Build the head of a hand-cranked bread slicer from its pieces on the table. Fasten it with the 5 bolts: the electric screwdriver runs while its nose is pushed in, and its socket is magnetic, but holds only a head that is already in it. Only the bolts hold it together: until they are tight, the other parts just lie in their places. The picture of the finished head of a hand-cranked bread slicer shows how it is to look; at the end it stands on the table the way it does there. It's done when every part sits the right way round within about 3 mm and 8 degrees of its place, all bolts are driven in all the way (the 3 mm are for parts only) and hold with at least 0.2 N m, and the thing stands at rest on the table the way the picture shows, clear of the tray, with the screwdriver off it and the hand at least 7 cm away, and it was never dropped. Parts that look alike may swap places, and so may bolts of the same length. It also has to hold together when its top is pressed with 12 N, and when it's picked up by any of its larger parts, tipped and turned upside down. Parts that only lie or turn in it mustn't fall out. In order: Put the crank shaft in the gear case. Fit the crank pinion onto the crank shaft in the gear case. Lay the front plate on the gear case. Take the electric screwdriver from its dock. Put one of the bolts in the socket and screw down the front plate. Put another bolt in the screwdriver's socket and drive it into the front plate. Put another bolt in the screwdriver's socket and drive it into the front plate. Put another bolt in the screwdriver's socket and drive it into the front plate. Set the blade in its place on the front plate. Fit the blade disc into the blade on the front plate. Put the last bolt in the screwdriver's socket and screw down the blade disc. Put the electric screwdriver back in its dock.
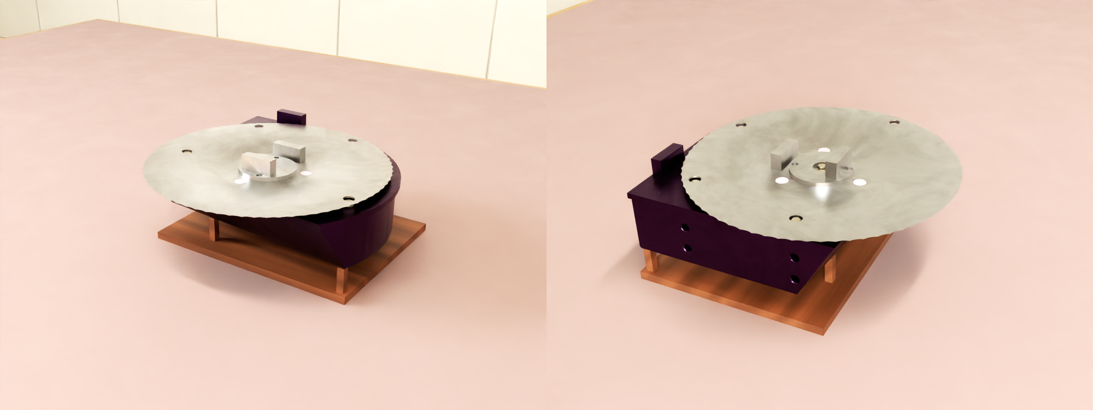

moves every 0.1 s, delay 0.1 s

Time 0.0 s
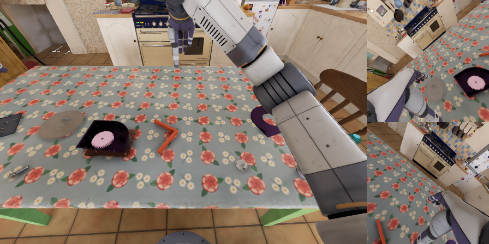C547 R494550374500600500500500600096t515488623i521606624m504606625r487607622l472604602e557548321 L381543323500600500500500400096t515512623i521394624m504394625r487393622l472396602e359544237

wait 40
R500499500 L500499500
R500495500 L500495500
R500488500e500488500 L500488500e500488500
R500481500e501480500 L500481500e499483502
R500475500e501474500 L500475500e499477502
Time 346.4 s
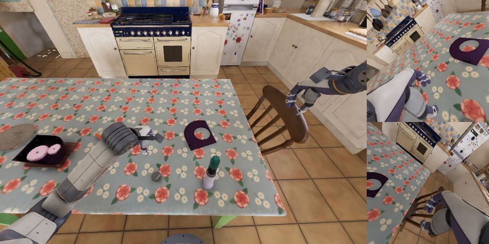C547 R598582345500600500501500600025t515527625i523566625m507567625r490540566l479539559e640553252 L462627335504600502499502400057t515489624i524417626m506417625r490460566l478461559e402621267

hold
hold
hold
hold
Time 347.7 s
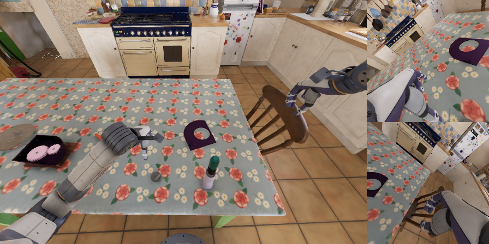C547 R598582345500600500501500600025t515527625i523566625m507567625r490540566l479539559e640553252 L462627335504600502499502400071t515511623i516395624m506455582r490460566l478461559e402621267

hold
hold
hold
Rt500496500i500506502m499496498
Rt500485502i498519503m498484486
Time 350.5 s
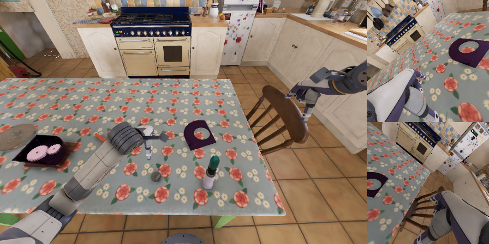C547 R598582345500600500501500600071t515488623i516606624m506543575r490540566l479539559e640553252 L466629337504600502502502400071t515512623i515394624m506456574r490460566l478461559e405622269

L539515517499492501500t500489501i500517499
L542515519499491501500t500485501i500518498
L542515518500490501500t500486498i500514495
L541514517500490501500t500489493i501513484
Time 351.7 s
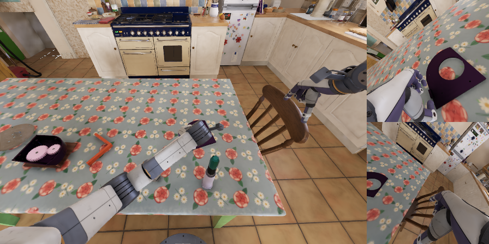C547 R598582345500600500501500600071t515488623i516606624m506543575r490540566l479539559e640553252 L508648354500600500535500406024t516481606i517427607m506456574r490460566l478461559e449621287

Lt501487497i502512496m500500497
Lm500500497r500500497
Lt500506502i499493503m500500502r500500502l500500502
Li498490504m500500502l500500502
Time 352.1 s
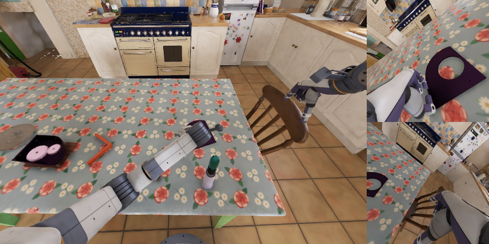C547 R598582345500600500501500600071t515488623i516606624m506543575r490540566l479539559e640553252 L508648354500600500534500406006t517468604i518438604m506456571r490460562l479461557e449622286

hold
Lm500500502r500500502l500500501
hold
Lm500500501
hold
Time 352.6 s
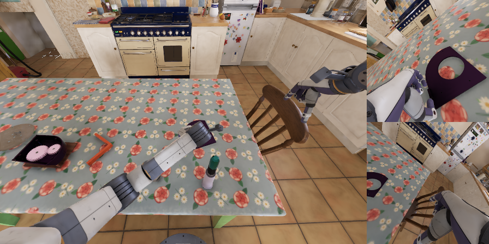C547 R598582345500600500501500600071t515488623i516606624m506543575r490540566l479539559e640553252 L508648354500600500534500406021t517478607i517428608m506456574r490460566l479461559e449622286

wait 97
L499502500
L496506502500499500500
L494511503e494500499
L495511502
L497510501
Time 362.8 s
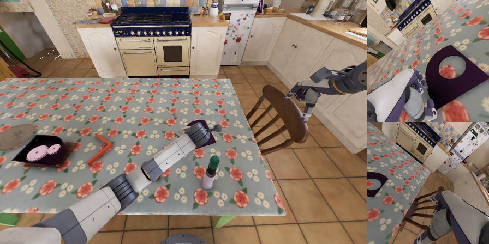C547 R598582345500600500501500600071t515488623i516606624m506543575r490540566l479539559e640553252 L506651355500600500535500406021t517478607i517428608m506456574r490460566l479461559e448622286

L499510500
L500508500
hold
hold
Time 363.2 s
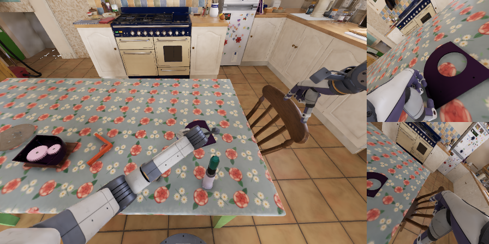C547 R598582345500600500501500600071t515488623i516606624m506543575r490540566l479539559e640553252 L506655355500600500535500406021t517478607i517428608m506456574r490460566l479461559e447623285

hold
L500500500
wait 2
L500501500
L500502500
L500502500
L500502500
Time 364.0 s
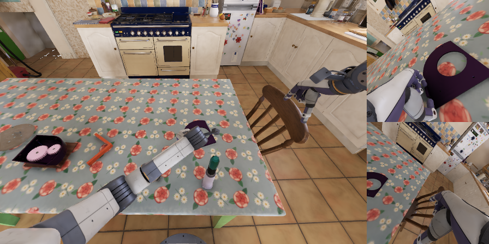C547 R598582345500600500501500600071t515488623i516606624m506543575r490540566l479539559e640553252 L506656355500600500535500406021t517478607i517428608m506456574r490460566l479461559e447623285

L500503500
Lt500497500i500502500
Lt500497499m500500499r500500499
Lt500495499i501504499m500500497r500500497l500500498
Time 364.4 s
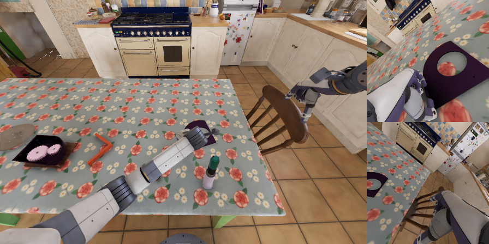C547 R598582345500600500501500600071t515488623i516606624m506543575r490540566l479539559e640553252 L506656356500600500535500406020t517477607i517429607m506456574r490460566l479461559e447623285

Lt500495498i501506498
Lt500496499i501504499m500500497r500500497l501500497
Lt500497500i500504500m500500497r500500497
Lt500497500m500500497l501499498
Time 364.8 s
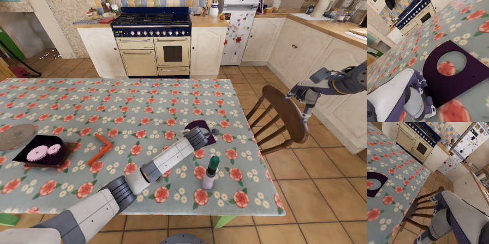C547 R598582345500600500501500600071t515488623i516606624m506543575r490540566l479539559e640553252 L506656355500600500535500406012t517473605i518434606m506456571r491460563l479461557e447623284

Lt500497500i500504500m500500497r500500497l500500498
L500502500t501497499m500500497l500500498
Lt501497500m500500497r499500497l500500498
Lm500500497r499499498l500499498
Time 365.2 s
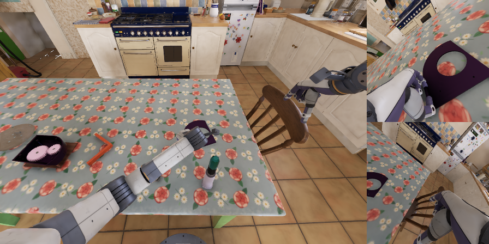C547 R598582345500600500501500600071t515488623i516606624m506543575r490540566l479539559e640553252 L506656356500600500535500406011t517472606i518435606m506456567r491460560l479460554e447623285

Lt501495499i501505499
Lm500499498r500499498l500499499
L500502500r500499498l500499499
Lm500499498
Lr500499499l500499499
Lr500498499
hold
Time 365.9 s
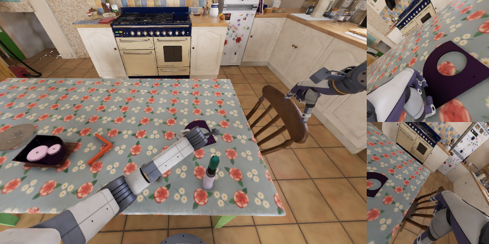C547 R598582345500600500501500600071t515488623i516606624m506543575r490540566l479539559e640553252 L506656356500600500535500406012t517471606i518435607m506455563r490457556l478458551e447623285

hold
Le536519464
hold
Lt501490496i501509496m500500501r500501501
Lt501485493i502515493
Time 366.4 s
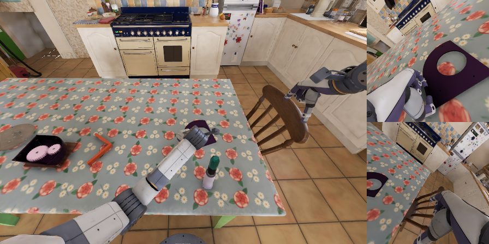C547 R597582345500600500501500600071t515488623i516606624m506543575r490540566l479540559e640553252 L506656356501600500535500406010t518470606i518435607m506455562r490457556l478458551e456628276

Lt502484493i503516493
Lr500499500
Li503516492
Lm500500499r500499499
hold
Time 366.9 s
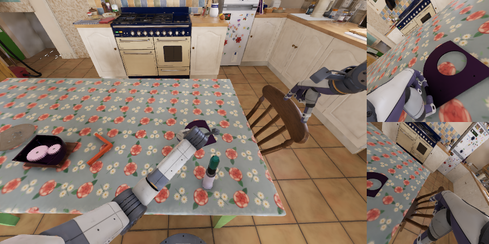C547 R598582345500600500501500600071t515488623i516606624m506543575r490540566l479540559e640553252 L506656356500600500535500406010t518470606i519435608m506455563r490457556l478458551e456628276

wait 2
L499502500
L499500500
L498497499e494498504
L495496497e488499505
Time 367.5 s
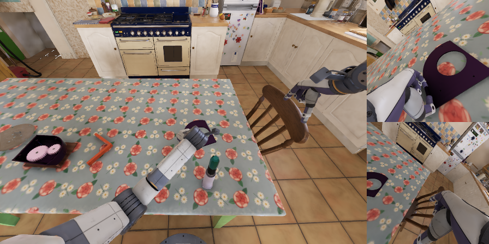C547 R598582345500600500501500600071t515488623i516606624m506543575r490540566l479540559e640553252 L506655355500600500535500406010t518470606i518436607m506455562r490457556l478458551e456628276

L491495495t501483491i503516491
L487497491e484504497
L484498488
L482498486
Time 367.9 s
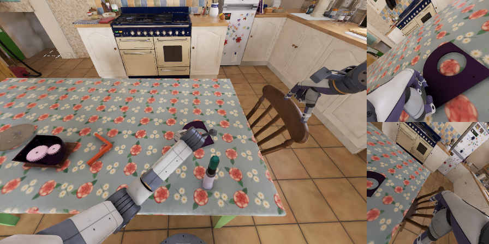C547 R598582345500600500501500600071t515488623i516606624m506543575r490540566l479540559e640553252 L501654353500600500535500406009t518470607i517436608m506455562r490456556l478458551e451628276

L483498485
L482499486
L481500487
L481500492500504500500
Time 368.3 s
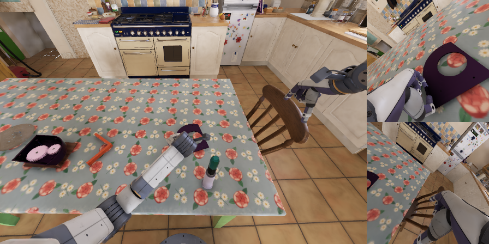C547 R598582345500600500501500600071t515488623i516606624m506543575r490540566l479540559e640553252 L494654347500600500535500406009t517470607i518436608m506455562r490456556l478458551e444631271

L481500498500508500500
L484499507500512500500e473496502
L488499514500515500500e471491511
L490500518500517500500
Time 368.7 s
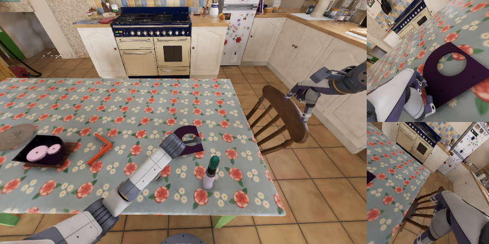C547 R598582345500600500501500600071t515488623i516606624m506543575r490540566l479540559e640553252 L487654347500600500522500403009t518470607i518436608m506455562r490456556l478458551e434631269

L492500519500517500500
L493499519500516500500
L494498519501517500500
L494499520500517499500
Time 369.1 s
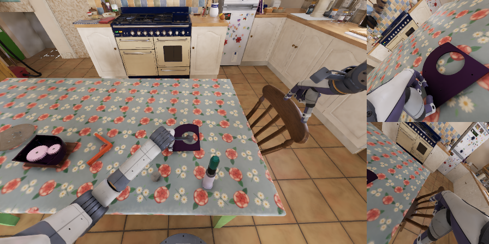C547 R598582345500600500501500600071t515488623i516606624m506543575r490540566l479540559e640553252 L483654355500600500498500400009t518470607i518436608m506455562r490456556l478458551e425627274

L495500521500517499500
L497500521500516500500
L498500520500516500500e490486516
L499499519500516500500
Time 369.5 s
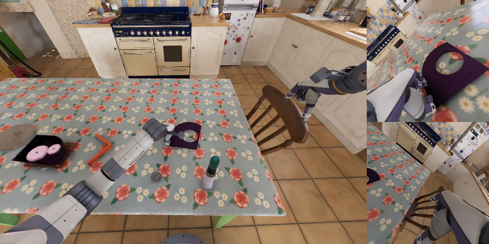C547 R598582345500600500501500600071t515488623i516606624m506543575r490540566l479540559e640553252 L482654364500600499474499403009t518470607i518436608m506455562r490456556l478458551e420622280

L499499519501516500500
L502499519501517499500
L503500519500516499500
L503501514500509500500
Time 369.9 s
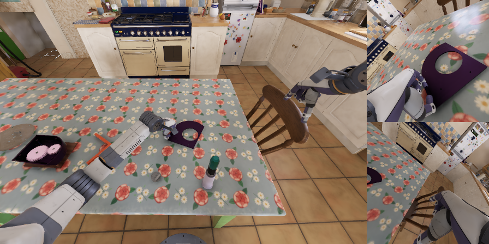C547 R598582345500600500501500600071t515488623i516606624m506543575r490540566l479540559e640553252 L482654372500600500452500412009t518470607i518436608m506455562r490456556l478458551e418616287

L502503509
L501505503500498500500
L500504501500496500500
L500503500500496500500
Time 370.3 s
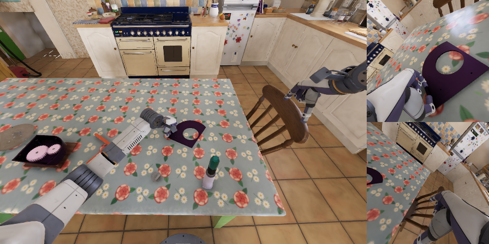C547 R598582345500600500501500600071t515488623i516606624m506543575r490540566l479540559e640553252 L483655375500600500449500414009t517469607i518436607m506455562r490457556l478458551e420614290

hold
hold
L499502500500500500500
hold
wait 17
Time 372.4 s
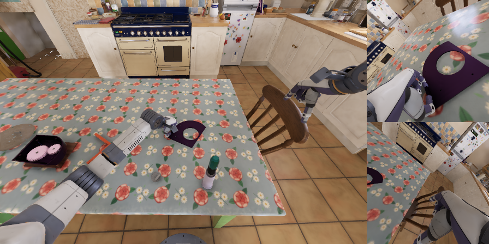C547 R598582345500600500501500600071t515488623i516606624m506543575r490540566l479540559e640553252 L483655375500600500451500413009t517470606i518436607m506455562r490456556l478458551e420615289

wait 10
R496504502500498500500
R489511505500494500500
R479520509500490500500
R470527512500487500500
R464532513500485500500
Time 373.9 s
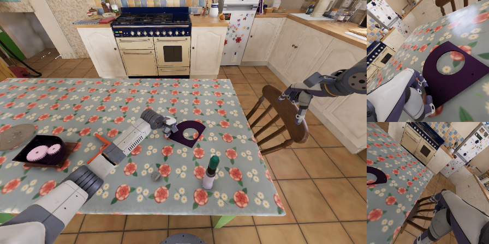C547 R593586347500600500493500600071t515488623i516606624m506543575r490540566l479540559e640553254 L482655375500600500451500413009t517469606i518436607m506455562r490456556l478458551e420615290

R462532512500485500500
R462531511500485500500t500515501i499490501
R462531511500484500500t500516500i499489502
R462532512501484501500t501514498i500487501
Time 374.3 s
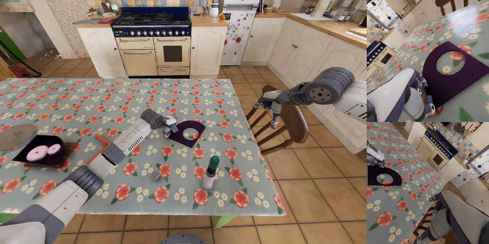C547 R577599352500600500471501596067t515491624i515603624m506543575r490540566l479540559e637557265 L483655375500600500451500413009t517469606i518436607m506455562r490456556l478458551e420615289

R460532512501484501500t500509492i500488491e486511528
R461531512500485500500t501511485i500489490
R462531512500485500500t501510485i501489483
R462533512500485500500t501511490i501490489
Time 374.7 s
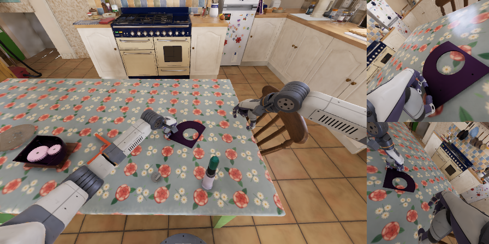C547 R561614357500600500450500586039t515510617i515584619m506543575r490540566l479540559e631563277 L482656375500600500451500413009t517470606i518436607m506455562r490456556l478458551e420615289

R461531511501485500500t501510496i502490493
R461531510501485500500t501511498i501490498e477514527
R462531510500485501500t501510499i501488500
R461531511500484501500i501490500
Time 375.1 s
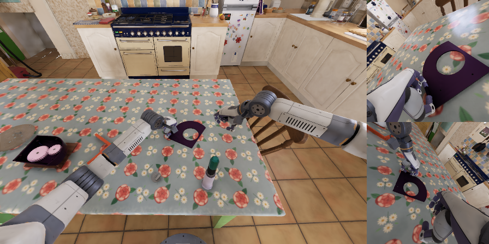C547 R545627361500600500432500573020t517523607i517572608m506543575r490540566l479540559e621570289 L482656375500600500451500413009t517469606i518436607m506455562r490456556l478458551e420615289

R461531510500483500500i501495500
R463529510501483500500t500504500i500497500
R466529509501483500500t500498499i501495498m500500499r500500499
R475526506500487500500t500507496i502487494m500500497r500500497l500500498
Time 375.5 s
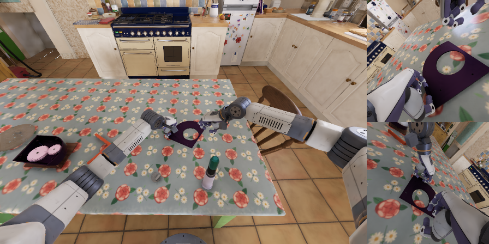C547 R528640365500600500416500554008t517530606i518563608m506543574r490540566l479540559e608578299 L482656375500600500451500413009t517469606i518436607m506455562r490456556l478458551e420615289

R488523503500493500500t502515492i504482489m500500497
R497517502t502513494i503488493m500500497r500500497l501500497
Rt500496503i498510505m500500502r500500502l500499502 L500502500
Rr500500502l500500502
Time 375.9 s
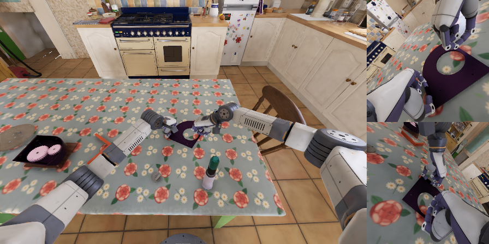C547 R522650367500600500410500543000t518539602i520551602m506543571r490540563l479540557e600583303 L483656375500600500451500413009t517469606i518436607m506455562r490456556l478458551e420615289

R500500500l500500502
Rr500500501l500500501
Rt500499501
hold
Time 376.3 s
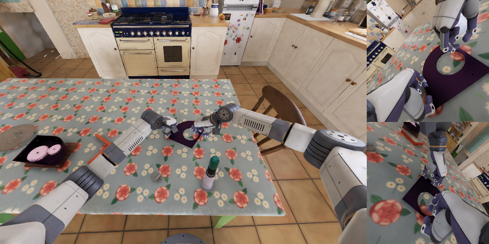C547 R522650367500600500410500543005t518532606i518561607m506543574r490540566l479539559e600584303 L483656375500600500451500413009t517470606i518436607m506455562r490456556l478458551e420615289

hold
hold
hold
hold
hold
hold
Lt502483492
hold
hold
hold
hold
hold
hold
hold
hold
hold
hold
Lt503483491
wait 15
R500503502t500498500i500502500
R499508506
R499511508t500498500i500502500
R499512506e494503503
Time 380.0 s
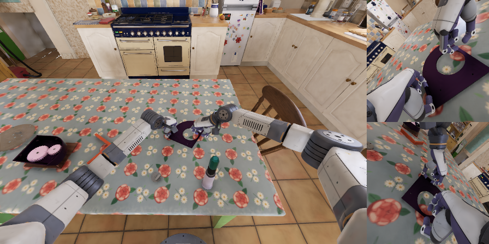C547 R522652369500600500410500543007t518531606i518563607m506543574r490540566l479539559e599584303 L482656375500600500451500413009t517470606i518436607m506455562r490456556l478458551e420615289

R500511503t500499500
R500511501
R500509501
R500504501
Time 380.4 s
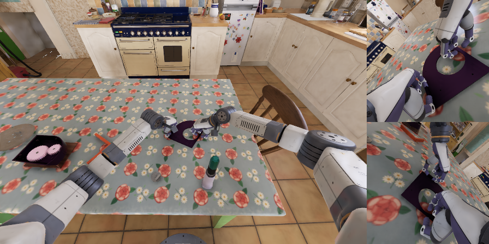C547 R522656370500600500410500543009t518530606i518564607m506543574r490540566l479539559e597586304 L483656375500600500451500413009t517470606i518436607m506455562r490456556l478458551e420615289

hold
hold
hold
Ri499501501
hold
R500502500
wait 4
R501503500t500501500i500500501
Rt500503499i500497499m500500499r500501499l500500499
Rt500506498i501495498m500500497r500500497l501500497
Rt500506498
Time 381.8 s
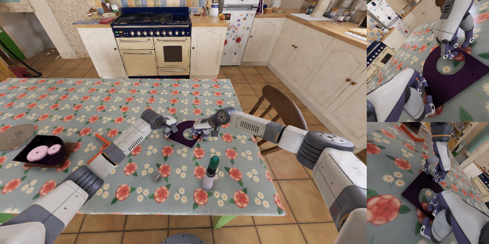C547 R522657370500600500410500543008t518531606i518563607m506543574r490540565l479539559e597586304 L483656376500600500451500413009t517469606i518436607m506455562r490456556l478458551e420615290

R500502500i500496499m500500497r500500497
Ri500497500m500500497r500500497l501500497
Rt500500501i500499500m500500497r500500497
Rm500500497r500500497l500500498
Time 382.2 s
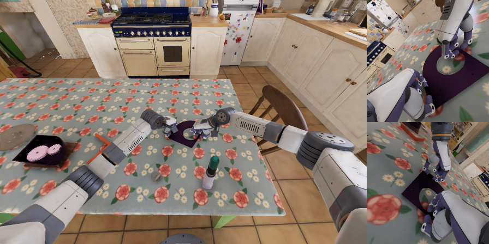C547 R522657370500600500410500543000t518536604i518559606m506543569r490540562l479539556e597587303 L483656375500600500451500413009t517470606i518436607m506455562r490456556l478458551e420615290

R500502500t500501500i500498500m500501498r500501498l500501499
Rt500502500
Rr499502500l500501500
hold
Rt500502499i500498500
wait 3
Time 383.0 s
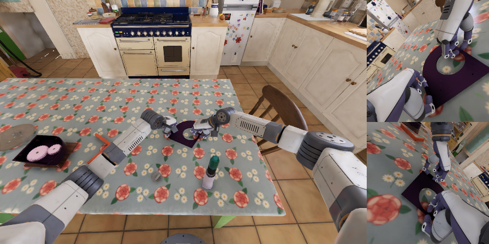C547 R522657370500600500410500543000t518536605i518559606m506544566r490542559l479540554e597587304 L483656376500600500451500413009t517469606i518436607m506455562r490456556l478458551e420615290

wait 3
Re490545480
hold
Ri500498500 Li503516492
hold
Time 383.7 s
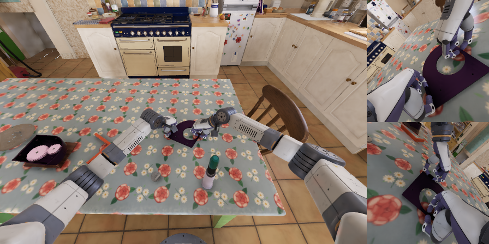C547 R521656370499600500410499543000t517536604i519558606m506544566r490542559l479540554e595596299 L482655376500600500451500413009t517469606i518436607m506455562r490456556l478458551e420615290

Rt501503500
Rr500500499l500501499 Li502516491
Rt501502500
hold
